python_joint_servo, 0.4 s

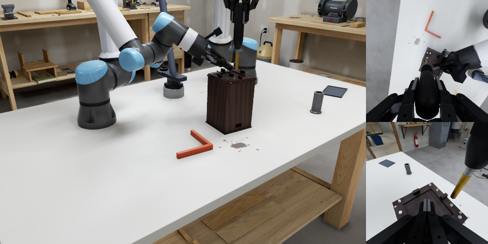R joints 23 -4 146 197 70 -14, 389 -40 235, 57 63 -53, 74 -67 0, 0. L joints 38 15 63 78 90 -36, 445 -54 415, 0 1 -100, -96 -27 0, 33. Camera 1212 -871 544, -72 55 -42, 61 79 0
right.servo_j([0.409, -0.077, 2.551, 3.444, 1.215, -0.239])
right.gripper.move(0.000)
left.servo_j([0.670, 0.268, 1.092, 1.361, 1.577, -0.626])
left.gripper.move(0.033)

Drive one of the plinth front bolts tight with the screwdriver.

right.servo_j([0.407, -0.077, 2.551, 3.444, 1.212, -0.240])
left.servo_j([0.713, 0.312, 1.076, 1.391, 1.566, -0.511])
left.gripper.move(0.023)
